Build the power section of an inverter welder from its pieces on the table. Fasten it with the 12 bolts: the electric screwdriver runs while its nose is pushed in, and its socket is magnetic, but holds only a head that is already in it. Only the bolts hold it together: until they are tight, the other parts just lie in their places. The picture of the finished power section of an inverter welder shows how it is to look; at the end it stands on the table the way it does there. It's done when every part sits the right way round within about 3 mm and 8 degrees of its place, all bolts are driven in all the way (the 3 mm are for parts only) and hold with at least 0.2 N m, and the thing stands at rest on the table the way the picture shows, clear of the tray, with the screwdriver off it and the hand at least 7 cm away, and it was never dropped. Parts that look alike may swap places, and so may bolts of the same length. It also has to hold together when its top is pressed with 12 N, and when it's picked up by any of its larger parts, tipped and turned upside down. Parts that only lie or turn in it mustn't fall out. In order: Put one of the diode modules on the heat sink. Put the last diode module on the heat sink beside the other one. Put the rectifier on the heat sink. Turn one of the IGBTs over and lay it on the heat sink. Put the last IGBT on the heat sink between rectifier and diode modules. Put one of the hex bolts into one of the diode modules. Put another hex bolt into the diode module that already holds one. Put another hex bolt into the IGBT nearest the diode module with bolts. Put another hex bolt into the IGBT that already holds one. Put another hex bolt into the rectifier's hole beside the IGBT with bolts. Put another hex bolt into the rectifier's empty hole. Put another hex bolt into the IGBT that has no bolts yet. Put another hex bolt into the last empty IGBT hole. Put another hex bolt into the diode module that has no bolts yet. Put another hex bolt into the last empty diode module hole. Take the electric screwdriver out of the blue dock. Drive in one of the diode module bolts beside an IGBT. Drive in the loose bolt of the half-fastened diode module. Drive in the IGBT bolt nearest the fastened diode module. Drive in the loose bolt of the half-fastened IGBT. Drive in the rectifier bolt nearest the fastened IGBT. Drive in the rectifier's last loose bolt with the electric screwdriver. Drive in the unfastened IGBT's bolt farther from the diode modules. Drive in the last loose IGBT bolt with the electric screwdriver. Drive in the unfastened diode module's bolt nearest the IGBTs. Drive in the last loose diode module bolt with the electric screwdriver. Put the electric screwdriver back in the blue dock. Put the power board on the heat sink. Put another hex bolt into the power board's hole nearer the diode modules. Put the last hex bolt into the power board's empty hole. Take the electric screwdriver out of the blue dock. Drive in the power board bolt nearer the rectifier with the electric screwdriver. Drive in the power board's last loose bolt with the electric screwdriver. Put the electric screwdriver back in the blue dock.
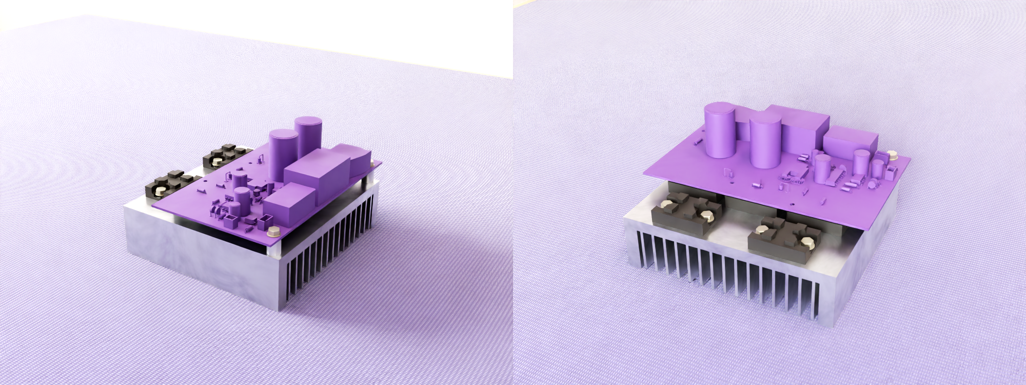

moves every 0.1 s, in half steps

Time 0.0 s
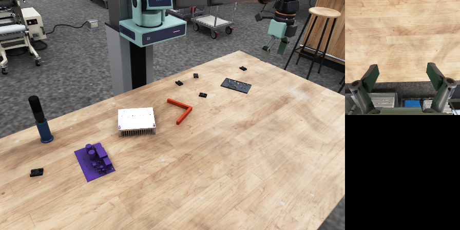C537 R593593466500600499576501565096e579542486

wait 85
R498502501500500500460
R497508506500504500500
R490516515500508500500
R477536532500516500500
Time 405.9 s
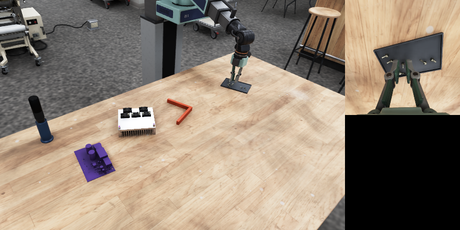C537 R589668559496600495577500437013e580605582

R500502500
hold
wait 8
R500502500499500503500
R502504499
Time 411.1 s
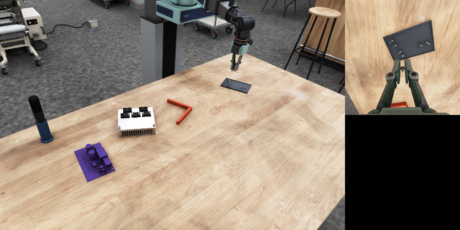C537 R584648556498600500571501430008e576590579

R397478432519544478500
R386494424519548473500
R382500422518552471500
R381502423516552471500
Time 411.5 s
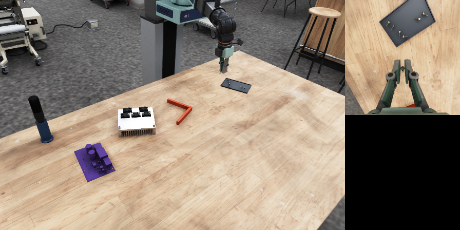C537 R569647545512599508554501416008e555588564

R383500424516552471500
R383498424513552470500
R383496424509552467500
R380496421506552467500
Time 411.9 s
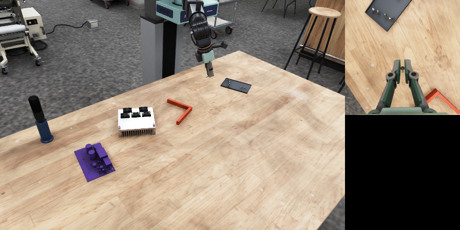C537 R549647532533594509524501403008e531590552

R377498420504552466500
R376502419504552466500
R376500419501552465500
R377494416498552464500
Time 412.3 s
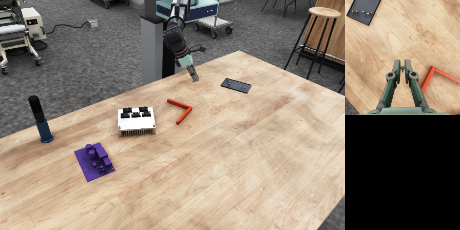C537 R530647519552585498496500400008e505594545

R378492418495552466500
R380494418493552467500
R380498418490552466500
R380502414488552467500
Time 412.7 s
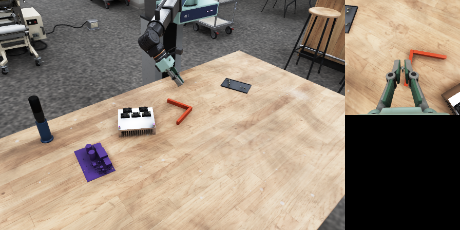C537 R513646507563576482472500404008e483599541

R377502413484552468500
R377500413483552470500
R377500416482552471500
R375498417480552472500
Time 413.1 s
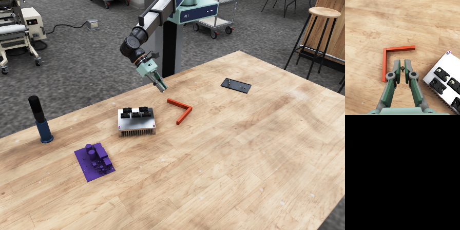C537 R492646492566560455443500418008e464606540

R376498419476552474500
R377498420475552475500
R375498421473552476500
R372496423471554477500
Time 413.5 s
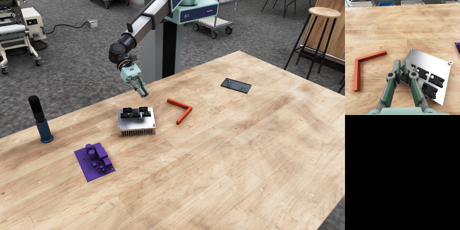C537 R473645479557543430423499436008e451614540

R376504427471552482500
R386514436472548483500
R410532447477538488500
R435550463483528491500
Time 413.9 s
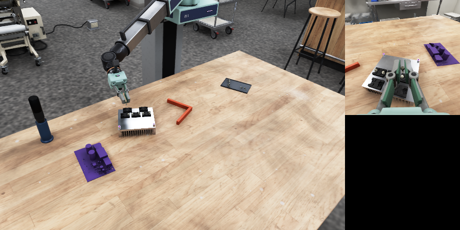C537 R456648469541528413410500457008e443624539

R462556478489518497500
R481550490
R494534497
R497520499
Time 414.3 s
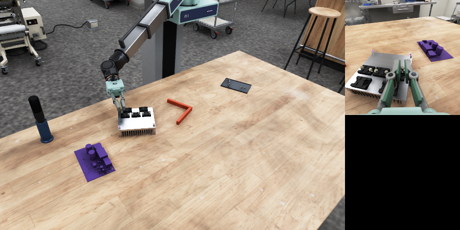C537 R452655467536524410407499462008e441633539

hold
hold
hold
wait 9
R500500500501500497500
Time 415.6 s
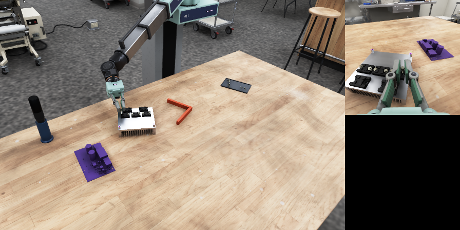C537 R452656467536524410407499462008e441634539

R499500498503500498500
R498502497505500497500
R498506497506500499500
R499510498
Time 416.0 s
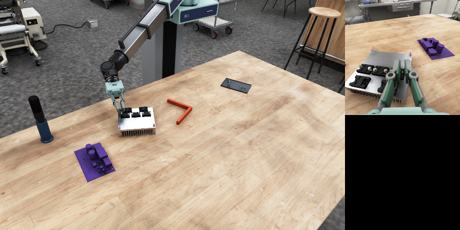C537 R452656466537526411407501462008e441634538

R500512500
R500512500
R500512500
R500510500
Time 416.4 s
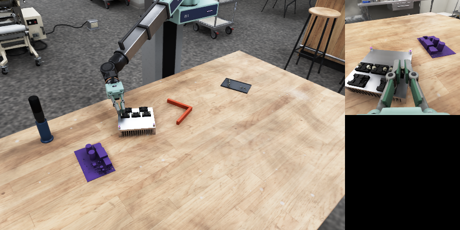C537 R452658466537527411407501462008e441635538

R500508500
R500508500
hold
R500500500
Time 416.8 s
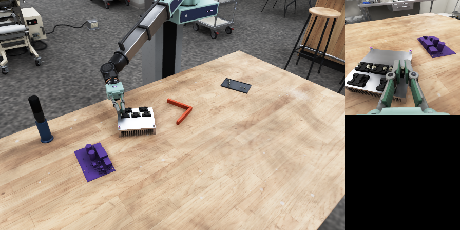C537 R452659466537526411407501462008e441636538

hold
hold
hold
hold
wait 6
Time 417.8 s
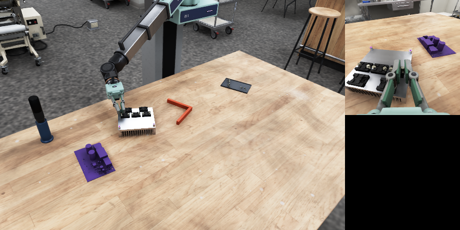C537 R452659466537527411407501462008e441635538

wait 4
R500496500498500501500
R500492500497498502500
hold
R498496501
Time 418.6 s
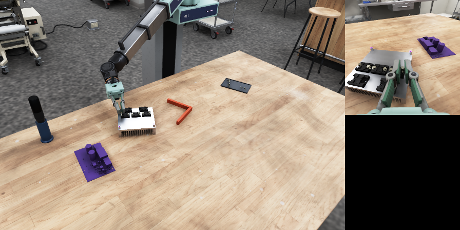C537 R452658466537526411408500462008e441635538

R498502501
R498506501
R500508500
R500508500
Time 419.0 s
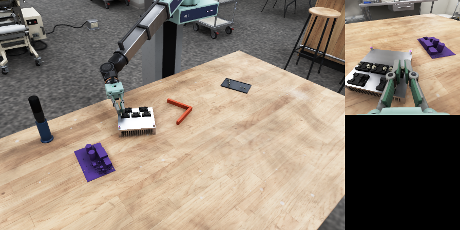C537 R452658467537526411408500461008e440636538

R500508500
R500508500
R500508500
R500506500
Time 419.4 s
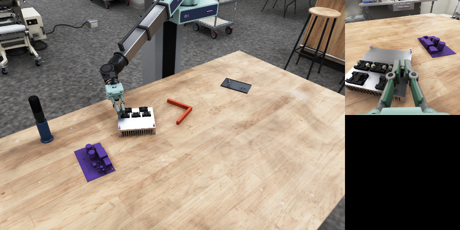C537 R452660467537526411408500461008e440637538

R500506500
R500506500
hold
hold
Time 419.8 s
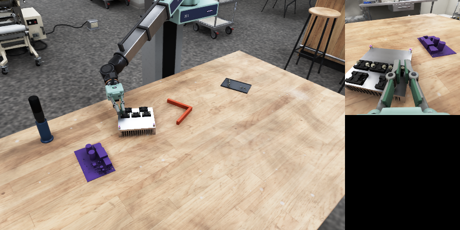C537 R452660467537525411408500462008e440637538

R500500500
hold
hold
R500500500500500500500
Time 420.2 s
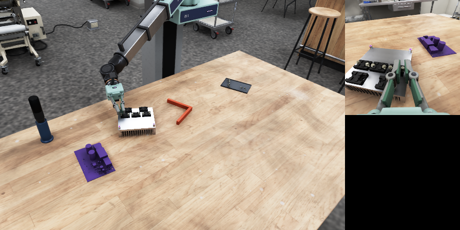C537 R452660467537526411408500461008e440637538

hold
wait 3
R500500500500500500514
R500500500500500500505
hold
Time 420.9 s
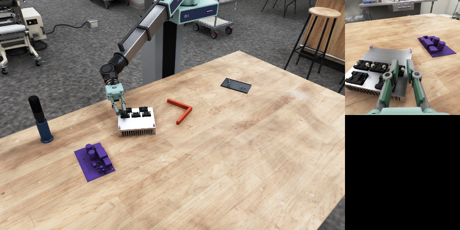C537 R451660467537525411408500462024e440637538

hold
hold
hold
hold
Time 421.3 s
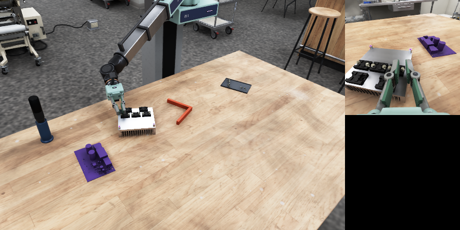C537 R452660467537525411408500461013e440637538

hold
hold
hold
hold
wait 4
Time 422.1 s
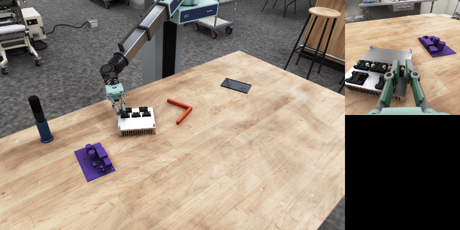C537 R452660467537525411408500461013e440637538

hold
hold
hold
hold
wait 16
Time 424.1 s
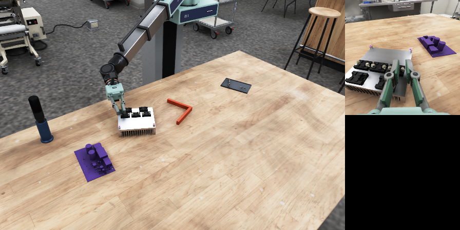C537 R452660467537525411408500461013e440637538

hold
hold
hold
hold
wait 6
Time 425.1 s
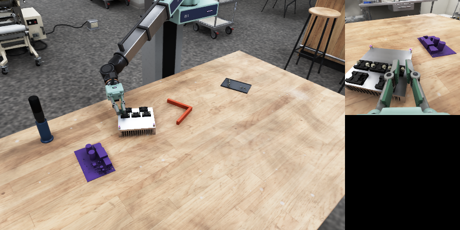C537 R452660467537525411408500461013e440637538

hold
hold
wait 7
R500496500
R500486500
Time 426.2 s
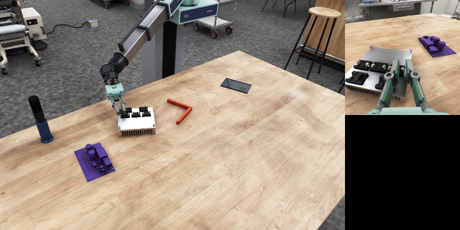C537 R452660467537525411408500461013e440637538

R506472503503498501487
R519456512505496502500
R541452527510490506500
R570460547517484509500
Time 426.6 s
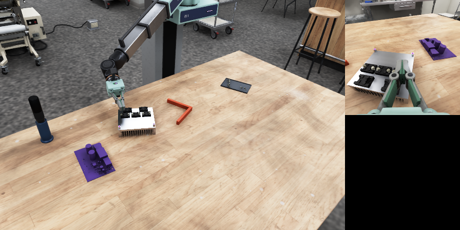C537 R453655467538527412408500460000e442631539

R595474566523478512500
R610488580527474515500
R616500588529474516500
R620504591528472517500
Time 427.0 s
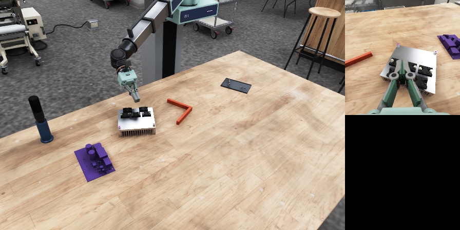C537 R470651480547542422414499448000e453621545

R622504590529472518500
R624504589527472519500
R623504587528472521500
R621504588526472522500
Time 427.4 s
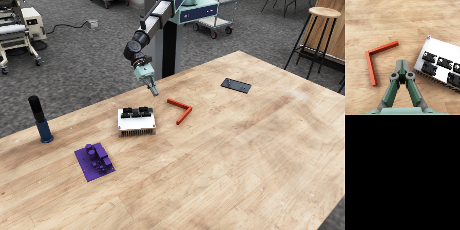C537 R487652492551556435422500438000e467613552

R619504589524472523500
R620506591524472523500
R621506588523470524500
R619504584524470526500
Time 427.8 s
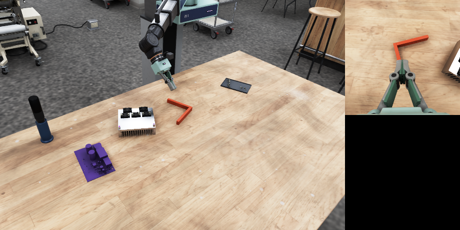C537 R505653506552570451432499427000e484607558

R618502583522472527500
R621502583520472528500
R622502585518472529500
R619502584518472529500
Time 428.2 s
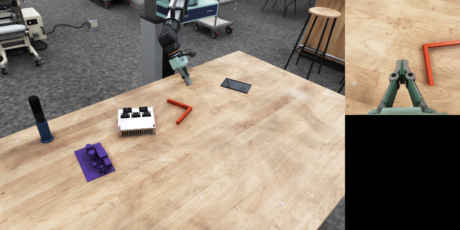C537 R527653521546583469446499416000e503601562

R619498584517472530500
R619494584516472528500
R622494585514472529500
R622498590514472529500
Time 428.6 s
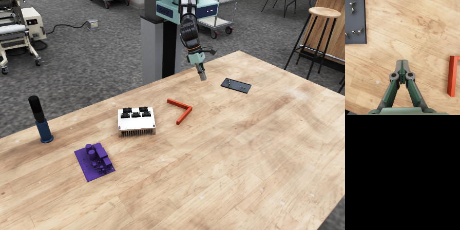C537 R543653533537591482458499409000e524596568

R620502591513472532500
R621504592512472533500
R622506590509472532500
R624506589509472532500
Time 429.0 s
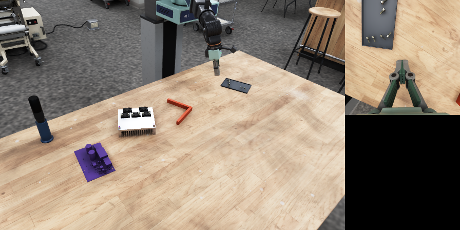C537 R562653547522597492472499404000e547594576

R615512582508472530500
R602524571506476527500
R582542552504480523500
R559562536
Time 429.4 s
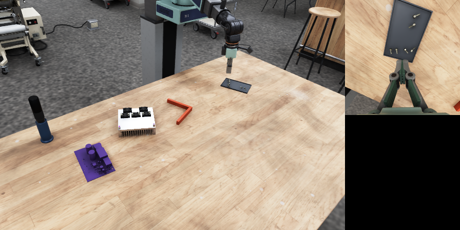C537 R581657560505600498488499401000e568595583

R537568521502492508500
R518558511502496503500
R505542504
hold
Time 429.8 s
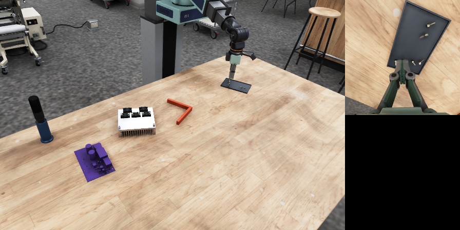C537 R586666563501600499491499400000e574603585

hold
hold
hold
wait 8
R500504500499500503500
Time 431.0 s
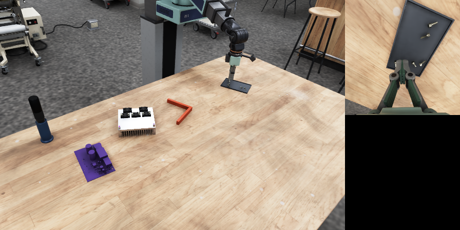C537 R585667563501600499491499400000e573604585

R497506499
R497510499
R497510499501500502500
R500512500
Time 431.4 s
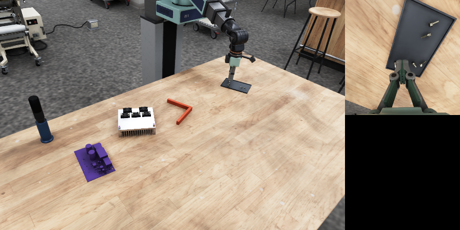C537 R585668563500600499491499400000e574605584

R500512500
R500512500
R500512500
R500512500
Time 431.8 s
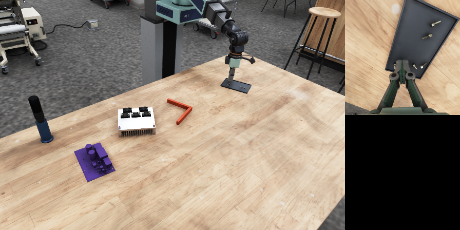C537 R585670563500600499491499400000e574607584

R500500500
hold
hold
hold
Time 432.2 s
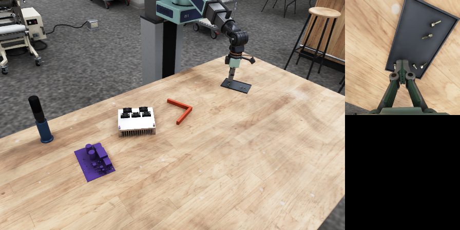C537 R585670563499600499491499400000e574607584

hold
hold
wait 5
R502502499
R504502500
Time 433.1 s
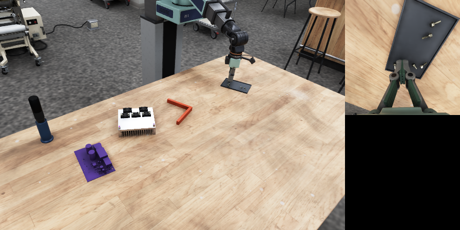C537 R585670563499600499491499400000e574607584

R509502500
R511502499
R511502499
R511502499
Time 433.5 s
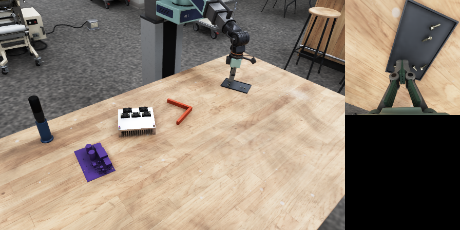C537 R586670563499600499491499400000e575607584

R511502499
R511502499
R511502499
R513502499
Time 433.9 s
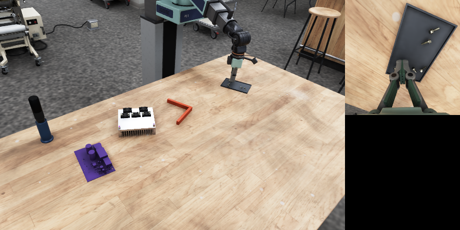C537 R588670563499600499491499400000e577607584

R513502499
R513500499
hold
R506502499
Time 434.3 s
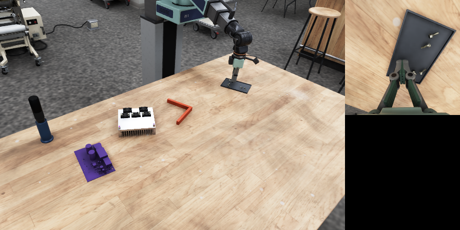C537 R590670562499600499491499400000e578607583

hold
hold
hold
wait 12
R500500500
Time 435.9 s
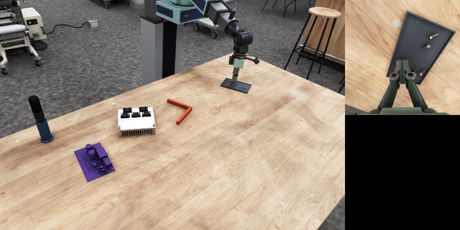C537 R590670562499600499491499400000e579607583

R500494500
R502486499499500498514
R503476498500500491514
R504470500499500487500
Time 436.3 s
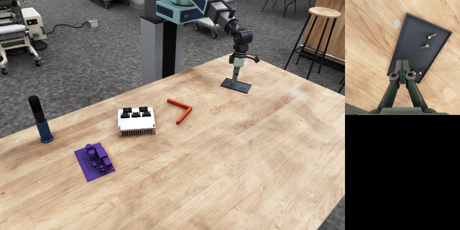C537 R591668562502600499491500400000e578605583

R504478500497500483500
R505492502498500485500
R504506502
R503512501
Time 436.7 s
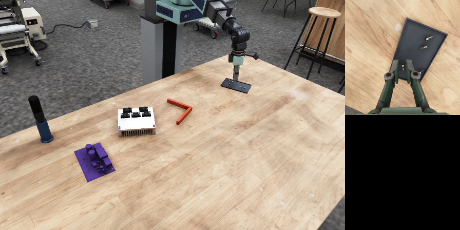C537 R591667563509600499491499400014e575604584

R500512500
R500506500
hold
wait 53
R500502500500500504500
